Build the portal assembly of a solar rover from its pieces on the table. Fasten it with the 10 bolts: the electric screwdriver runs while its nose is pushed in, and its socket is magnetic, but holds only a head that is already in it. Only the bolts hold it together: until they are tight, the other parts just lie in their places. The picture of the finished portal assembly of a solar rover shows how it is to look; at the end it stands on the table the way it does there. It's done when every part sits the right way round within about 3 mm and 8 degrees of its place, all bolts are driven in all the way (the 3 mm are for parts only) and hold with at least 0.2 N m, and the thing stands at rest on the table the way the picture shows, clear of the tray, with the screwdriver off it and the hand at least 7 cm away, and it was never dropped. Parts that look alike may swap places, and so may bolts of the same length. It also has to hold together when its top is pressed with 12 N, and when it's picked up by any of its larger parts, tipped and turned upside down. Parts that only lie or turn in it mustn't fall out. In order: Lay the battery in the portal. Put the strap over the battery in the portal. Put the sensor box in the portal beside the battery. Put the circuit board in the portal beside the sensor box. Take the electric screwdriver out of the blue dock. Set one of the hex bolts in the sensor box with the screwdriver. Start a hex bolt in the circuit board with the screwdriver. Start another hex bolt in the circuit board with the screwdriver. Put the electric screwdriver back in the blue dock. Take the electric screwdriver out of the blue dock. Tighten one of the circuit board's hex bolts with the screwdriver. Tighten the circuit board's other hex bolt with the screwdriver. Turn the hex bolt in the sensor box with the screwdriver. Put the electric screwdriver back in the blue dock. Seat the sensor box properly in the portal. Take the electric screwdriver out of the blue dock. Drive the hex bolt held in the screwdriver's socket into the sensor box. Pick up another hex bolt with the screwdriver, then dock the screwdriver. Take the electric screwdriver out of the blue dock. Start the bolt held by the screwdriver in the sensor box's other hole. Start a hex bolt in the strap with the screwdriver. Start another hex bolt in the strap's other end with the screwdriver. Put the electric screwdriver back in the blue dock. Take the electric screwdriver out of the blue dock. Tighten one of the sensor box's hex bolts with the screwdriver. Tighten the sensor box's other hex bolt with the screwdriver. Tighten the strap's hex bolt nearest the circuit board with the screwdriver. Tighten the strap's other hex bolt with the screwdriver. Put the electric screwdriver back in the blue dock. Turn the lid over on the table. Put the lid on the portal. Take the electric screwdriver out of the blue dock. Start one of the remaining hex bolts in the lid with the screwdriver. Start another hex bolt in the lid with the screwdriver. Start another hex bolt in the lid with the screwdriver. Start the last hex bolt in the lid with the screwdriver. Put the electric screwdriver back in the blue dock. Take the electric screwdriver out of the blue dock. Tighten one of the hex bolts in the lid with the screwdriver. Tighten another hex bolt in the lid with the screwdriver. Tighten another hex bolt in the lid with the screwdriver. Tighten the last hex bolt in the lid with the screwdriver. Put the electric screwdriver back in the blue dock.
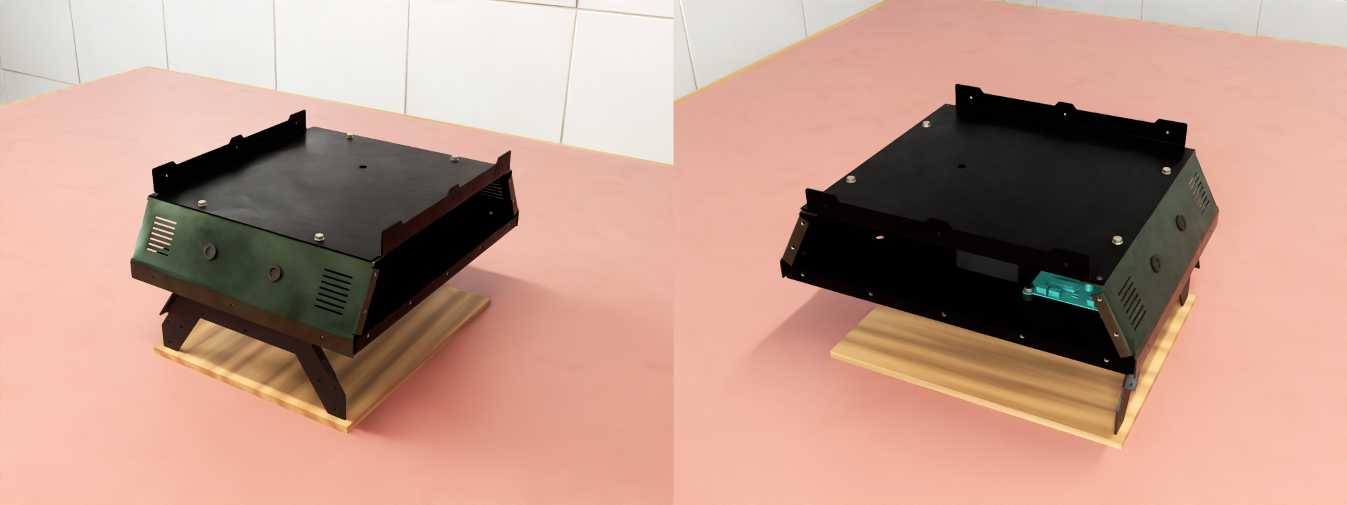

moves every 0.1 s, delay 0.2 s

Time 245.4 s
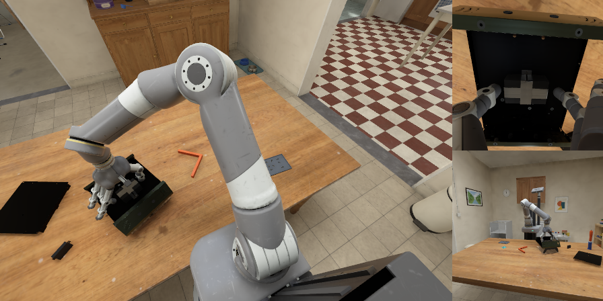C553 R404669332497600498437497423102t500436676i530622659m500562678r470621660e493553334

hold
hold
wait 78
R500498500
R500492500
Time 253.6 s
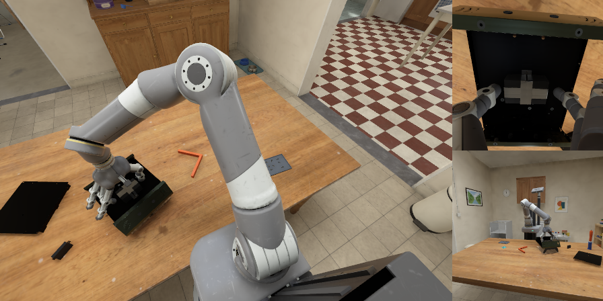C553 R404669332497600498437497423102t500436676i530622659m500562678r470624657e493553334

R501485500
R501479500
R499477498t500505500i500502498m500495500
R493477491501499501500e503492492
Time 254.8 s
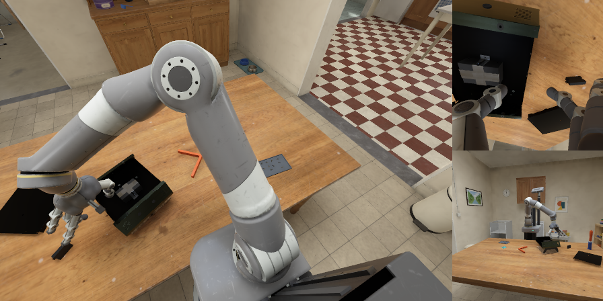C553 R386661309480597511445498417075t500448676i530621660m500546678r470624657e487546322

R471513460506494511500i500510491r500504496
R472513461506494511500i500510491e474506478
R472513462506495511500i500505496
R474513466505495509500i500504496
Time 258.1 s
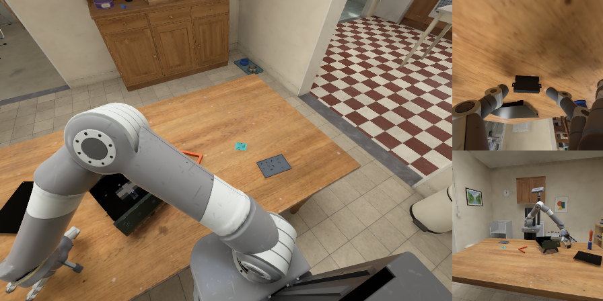C553 R355686280452585521458499409073t500450676i530625657m500547678r470624657e453562302

hold
hold
R500500500
Rt500501500m500499500
Rt500509500m500491500
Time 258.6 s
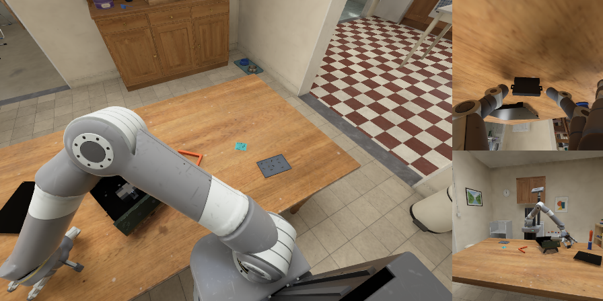C553 R354688280452585521458499409073t500450676i530625657m500547678r470624657e452563302

Rt500512500m500488500
Rt500512500m500488500
Rt500501500m500499500
Rt500505499i500497502m500494499r500497503
Rt500507498i500493506m500490498r500494505
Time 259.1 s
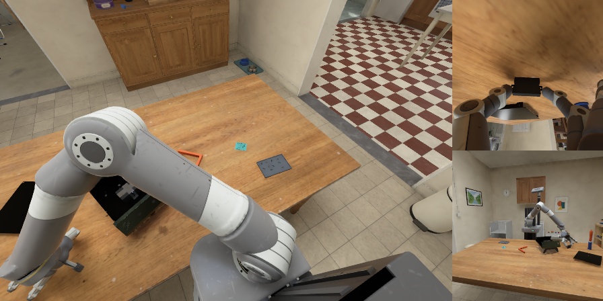C553 R354688280452585521458499409053t500460676i530625657m500537678r470624657e452564302

Rt500508498i500493506m500489498r500493506
Ri500492506m500489498r500492506
Rt500507499i500492506r500492506
Ri500492506r500492506
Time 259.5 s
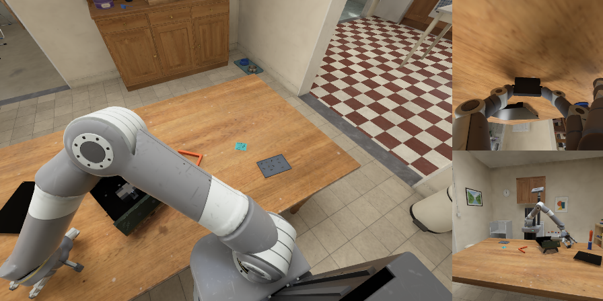C553 R354688280452585521458499409050t500462676i530619662m500535678r470619661e452564302

Ri500492505r500492505
R500499500500500499500i500492505r500492505
R500498500499500497500i500492505r500492505
R500498501497500494500i500492505r500492505
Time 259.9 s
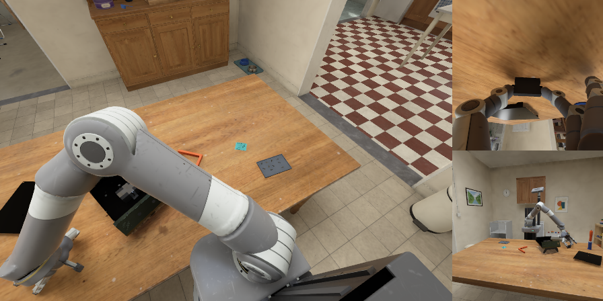C553 R354688280452585521458499409049t500462676i530609669m500535678r470610668e452564302

R499497502495500490500r500492504
R498498501494500487500
R497499500493500485500i500499500r500496502
R497500500492500484500r500497501
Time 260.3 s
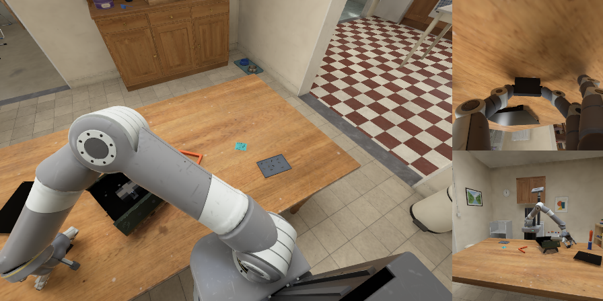C553 R354687281460590517458499409049t500462676i530600675m500535678r470600674e452565305

R496500501492500483500i500499500
R496500502493500483500i500497501
R497501501493500483500
R498501501492500483500i500497501
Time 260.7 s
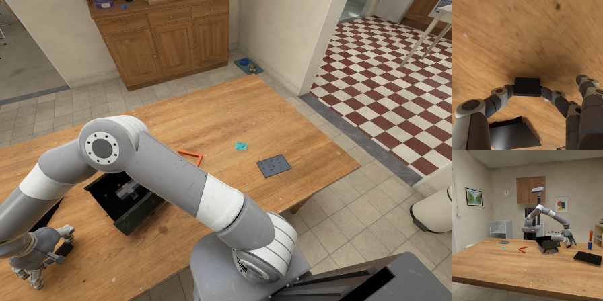C553 R353687281483598507458499409049t500462676i530598675m500535678r470595676e447575310

R497501503492501483500
R496502503493501484500
R496504502495500487500
R497506502496500490500
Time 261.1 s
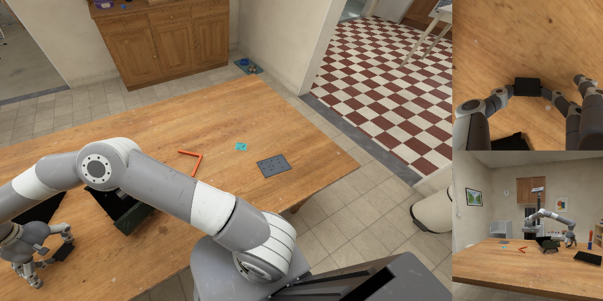C553 R352687281512599493457499410049t500462676i530594676m500535678r470594676e436593303

R497506502500500499500
R496507502505500509500
R498506501507500513500
R498506501506500513500e514476520
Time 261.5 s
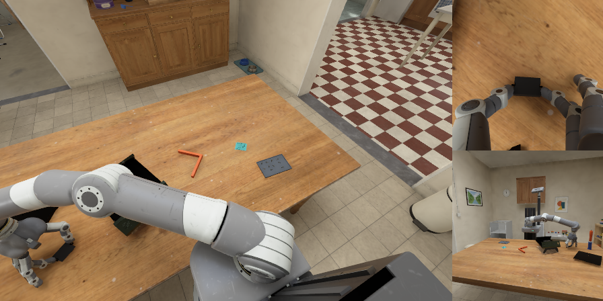C553 R351689282521597489457499410049t500462676i530594676m500534678r470595676e434601299

R498505501505500511500
R499503500504500508500m500491498
Rt500503499m500496499
R500501500500499502500t500499500m500502500
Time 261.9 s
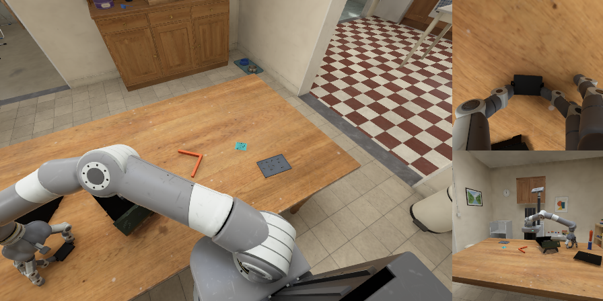C553 R349692283504600497457499410048t500462676i530594676m500533678r470595676e438591306

Rt500497500m500503500
Rt500496500m500504500
Rt500495500m500505500
R500500500t500489500i500510495m500509500r500510495
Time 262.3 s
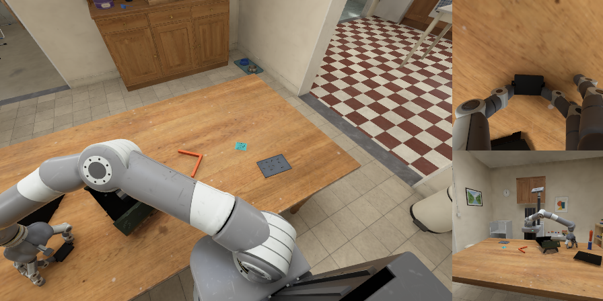C553 R349692283500600499458499409050t500462675i530594676m500535678r470595676e439589307

Rt500486500i500519489m500510500r500517491
Ri500520488r500517490
Rt500495500i500518488r500516489
Rt500501500i500512491r500513490
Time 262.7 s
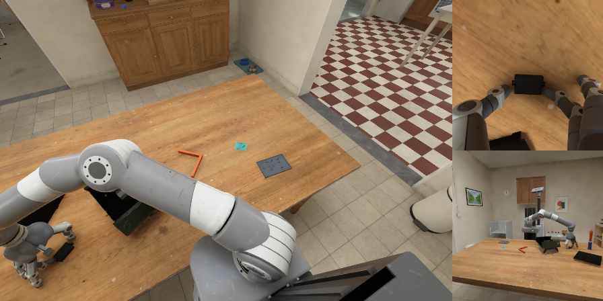C553 R349692283500600499458499409067t500453676i530604672m500543678r470604672e439589307

Ri500508494r500510493
Rr500506495
Ri500502498r500503498
hold
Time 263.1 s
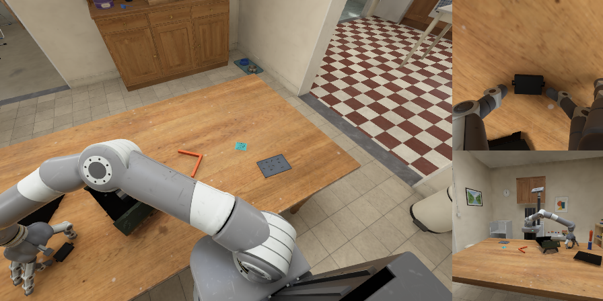C553 R349692283500600499458499409074t500449676i530622659m500547678r470622659e440589307

Ri500501499r500501499
Ri500503497
Ri500505496
hold
Ri500503497
